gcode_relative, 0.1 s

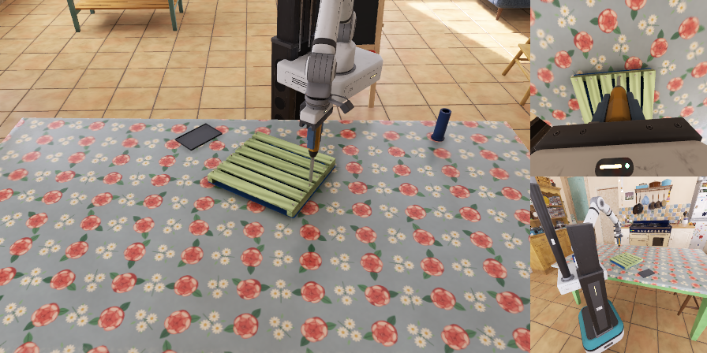R 354 -492 962, -1 0 -100, 21 -98 0, 29. Base. Camera 957 -1316 1672, -54 55 -64, 72 69 0

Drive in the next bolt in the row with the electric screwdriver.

G91 G1 X0.0 Y0.0 Z0.0 A0.0 B0.0 C0.0 S8.8
